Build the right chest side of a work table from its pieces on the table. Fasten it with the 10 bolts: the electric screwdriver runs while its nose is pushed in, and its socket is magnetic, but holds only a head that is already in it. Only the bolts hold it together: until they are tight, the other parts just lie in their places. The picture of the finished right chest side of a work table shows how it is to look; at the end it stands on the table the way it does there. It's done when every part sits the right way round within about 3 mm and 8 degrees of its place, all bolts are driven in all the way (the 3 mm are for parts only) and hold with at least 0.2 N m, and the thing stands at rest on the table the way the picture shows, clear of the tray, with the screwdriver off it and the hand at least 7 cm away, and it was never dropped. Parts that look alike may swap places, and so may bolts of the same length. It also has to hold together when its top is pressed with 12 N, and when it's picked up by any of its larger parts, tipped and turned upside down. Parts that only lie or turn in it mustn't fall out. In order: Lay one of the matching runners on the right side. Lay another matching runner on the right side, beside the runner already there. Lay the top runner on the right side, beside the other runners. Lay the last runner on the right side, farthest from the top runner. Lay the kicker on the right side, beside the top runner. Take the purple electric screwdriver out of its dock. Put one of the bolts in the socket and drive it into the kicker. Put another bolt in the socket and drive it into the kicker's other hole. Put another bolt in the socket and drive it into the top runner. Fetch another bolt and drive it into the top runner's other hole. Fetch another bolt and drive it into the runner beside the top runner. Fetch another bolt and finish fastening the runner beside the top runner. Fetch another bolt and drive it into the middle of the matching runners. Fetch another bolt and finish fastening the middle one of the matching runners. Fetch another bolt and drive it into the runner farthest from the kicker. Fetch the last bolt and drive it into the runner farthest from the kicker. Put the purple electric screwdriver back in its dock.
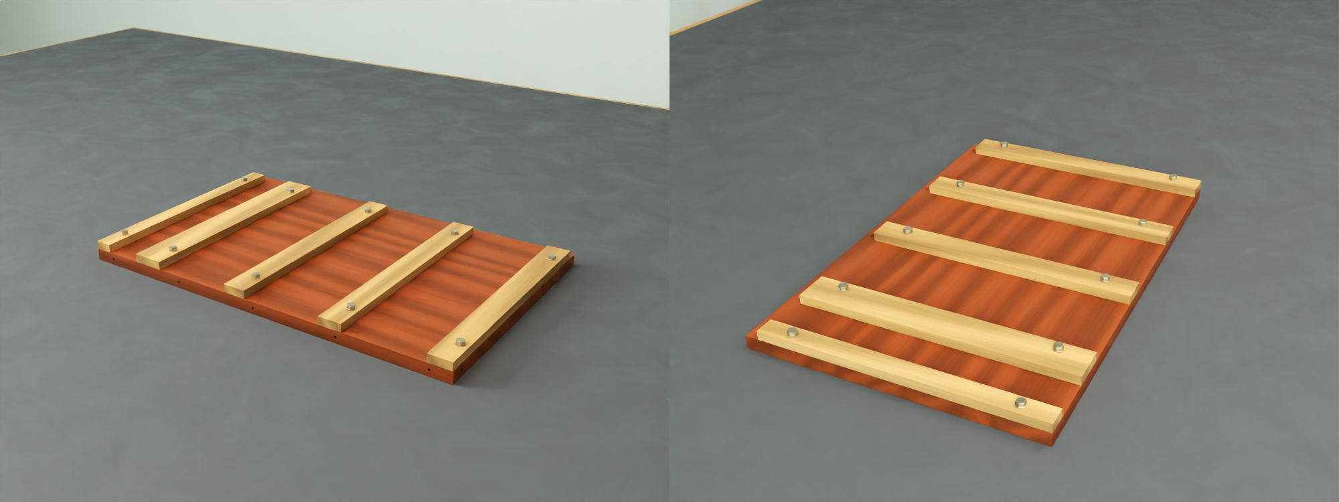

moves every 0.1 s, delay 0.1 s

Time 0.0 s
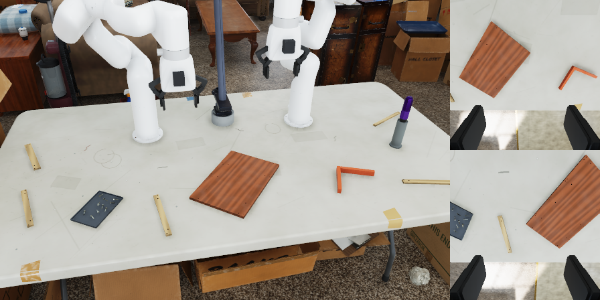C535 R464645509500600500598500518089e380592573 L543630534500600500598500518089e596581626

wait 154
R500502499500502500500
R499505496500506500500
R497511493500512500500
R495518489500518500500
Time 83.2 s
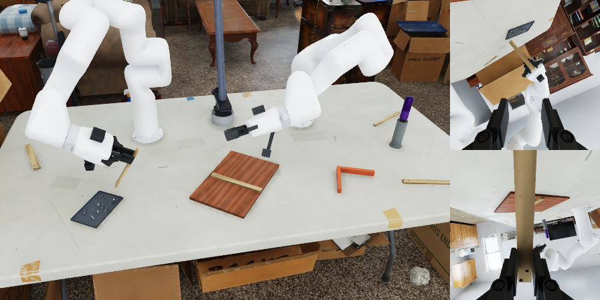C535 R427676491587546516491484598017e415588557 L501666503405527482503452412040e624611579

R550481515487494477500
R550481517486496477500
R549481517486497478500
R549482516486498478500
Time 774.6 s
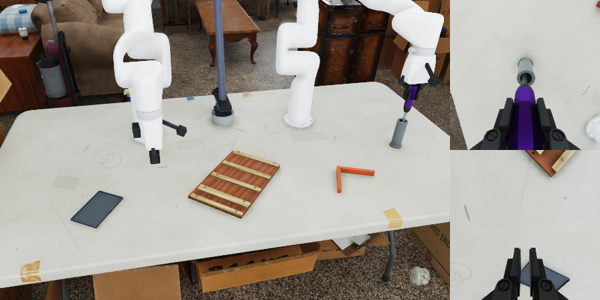C535 R442686500500600500518500402010e421580594 L671670571500600495402499480027e592584643

L498514499
L499510500
hold
hold
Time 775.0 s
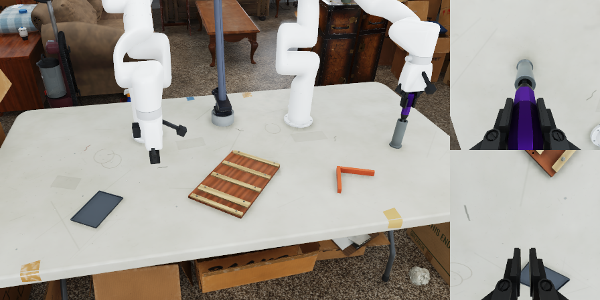C535 R442686500500600500518500402010e421580594 L670674571500600495402499481027e593584642

hold
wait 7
L500501500
L500503500
L499504500
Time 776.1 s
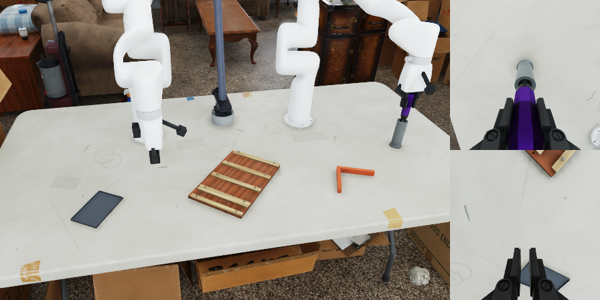C535 R442686500500600500518500402010e421580594 L670675571500600495402499480027e593584642

L499504500e503501500
L499504500
L500504500
L500504499
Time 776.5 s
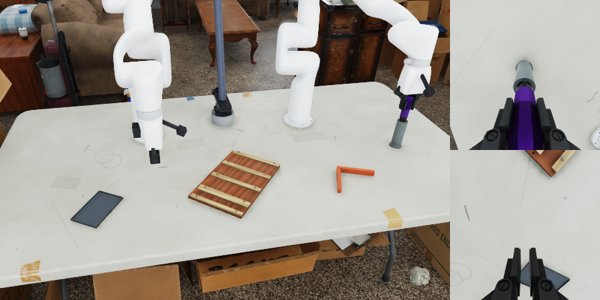C535 R442686500500600500518500402010e421580594 L670677571500600495402499481027e593584641

L500504500
L500503500
L500502500
L500502500
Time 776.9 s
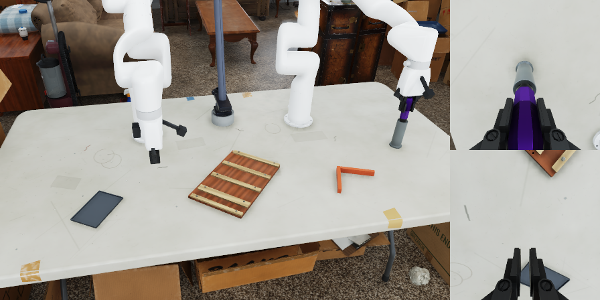C535 R442686500500600500518500402010e421580594 L670679571501600495402500480027e594584641

L500502500
L499503500
L500499500
hold
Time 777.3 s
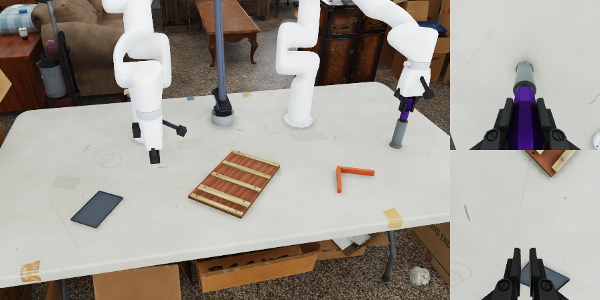C535 R442686500500600500518500402010e421580594 L670679571501600495402500480027e594583640

hold
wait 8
L500500500500500500522
hold
hold
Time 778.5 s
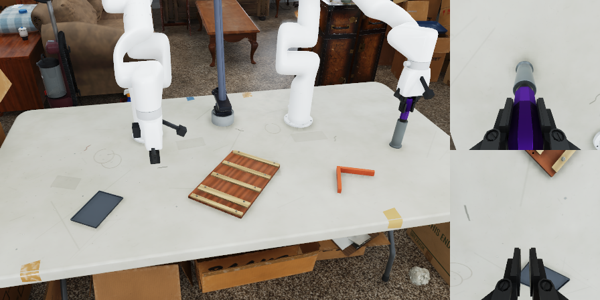C535 R442686500500600500518500402010e421580594 L670679571501600495402500480031e594583640

hold
hold
hold
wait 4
L499496500
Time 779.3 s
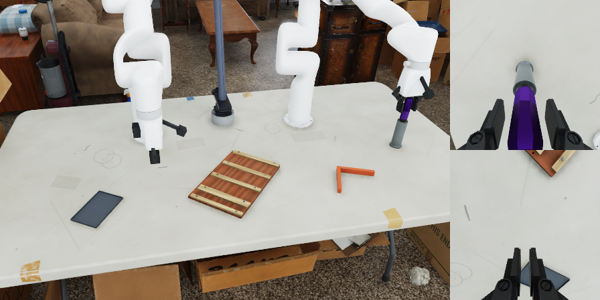C535 R442686500500600500518500402010e421580594 L670679571501600495402499480050e594583640

L499489500
L499478500
L499467500
L499460499
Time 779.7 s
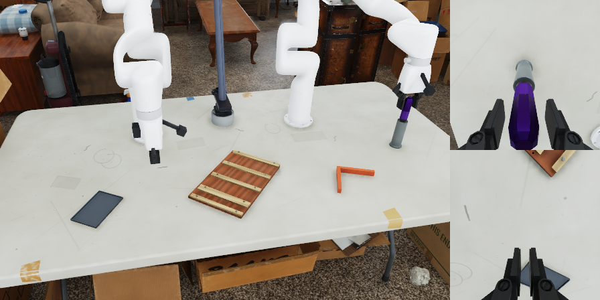C535 R442686500500600500518500402010e421580594 L670672571501600495402500480050e592584644

L500461500
L500468499501500501500
L500477500
L500488500
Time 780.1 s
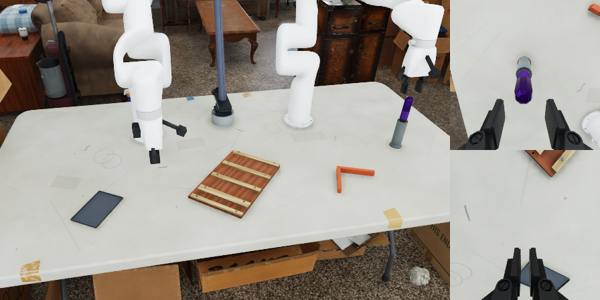C535 R442686500500600500518500402010e421580594 L670657571501600495402500480050e591585646

hold
L500499500
hold
hold
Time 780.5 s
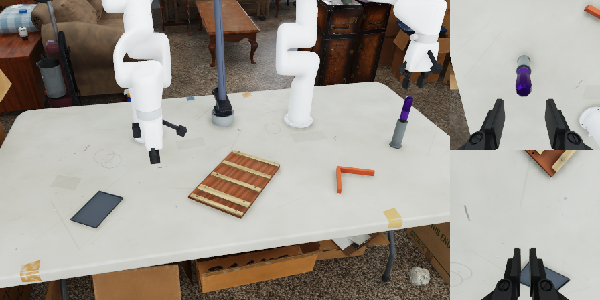C535 R442686500500600500518500402010e421580594 L670655571500600495402499481050e591585646

hold
hold
hold
hold
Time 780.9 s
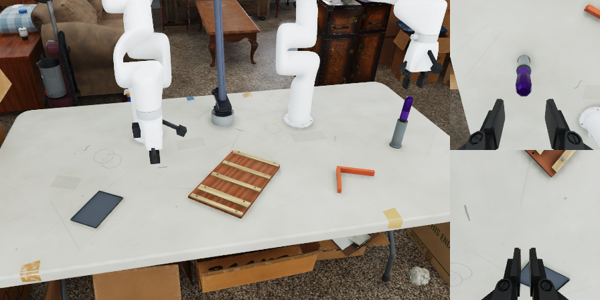C535 R442686500500600500518500402010e421580594 L670655571500600495402499480050e591585646

hold
hold
hold
hold
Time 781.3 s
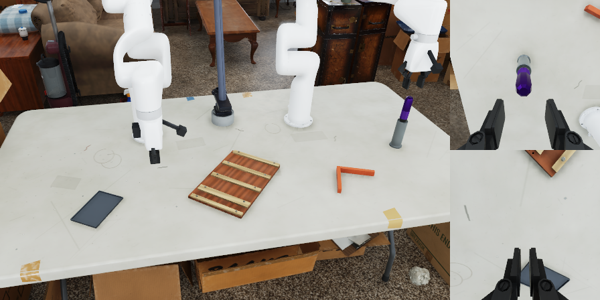C535 R442686500500600500518500402010e421580594 L670655571500600495402499480050e591585646

done
